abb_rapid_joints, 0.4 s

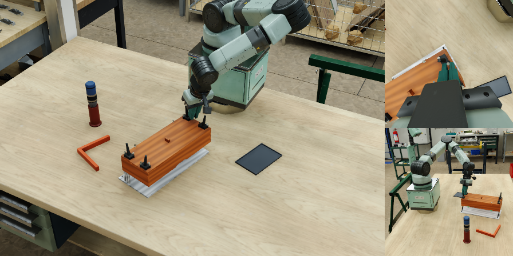R joints -69 66 -70 126 -119 -56 -96, 327 20 146, -16 -27 -95, -84 55 -1, 6. Camera 1664 733 1239, -70 -38 -61, -47 88 0
MoveAbsJ [-69.2,66.5,-69.7,126.2,-119.5,-55.8,-95.7], vmax, fine, tool0;
g_MoveTo 6.0;

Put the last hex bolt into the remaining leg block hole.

MoveAbsJ [-69.0,66.6,-69.3,126.2,-119.1,-55.5,-95.8], vmax, fine, tool0;
g_MoveTo 0.0;
